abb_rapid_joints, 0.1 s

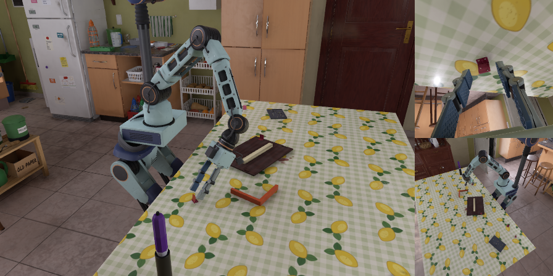R joints 9 43 -21 106 -28 49 -52, 350 -330 45, -41 -43 -81, 72 -69 0, 48. Torso joints 279. Base. Camera 721 -1236 726, -31 85 -43, 94 33 -3
MoveAbsJ [9.2,42.9,-21.2,105.7,-27.6,48.7,-51.6], vmax, fine, tool0;
g_MoveTo 48.5;
Set_torso [279.3];
Set_base [0.0,0.0,0.0];

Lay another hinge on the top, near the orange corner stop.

MoveAbsJ [7.7,44.9,-21.9,104.8,-28.5,49.7,-49.6], vmax, fine, tool0;
